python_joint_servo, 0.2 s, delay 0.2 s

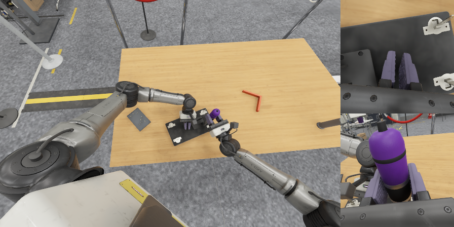R joints 65 39 -109 106 -79 -33 -37, 502 -32 944, 56 83 0, 83 -56 0, 36. L joints 54 25 -86 79 101 -75 82, 425 49 794, -52 -38 -77, -59 81 0, 11. Torso joints 380. Base. Head 34 68. Camera 207 32 1504, 30 20 -93, 56 -83 0
right.servo_j([1.137, 0.687, -1.899, 1.847, -1.386, -0.573, -0.643])
right.gripper.move(0.036)
left.servo_j([0.945, 0.428, -1.494, 1.381, 1.763, -1.312, 1.437])
left.gripper.move(0.011)
torso.move(0.380)
base.move(0.000, 0.000, 0.000)
head.move(0.592, 1.195)

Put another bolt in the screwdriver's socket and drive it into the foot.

right.servo_j([1.132, 0.685, -1.899, 1.840, -1.396, -0.575, -0.634])
right.gripper.move(0.000)
left.servo_j([0.941, 0.425, -1.496, 1.374, 1.758, -1.307, 1.432])
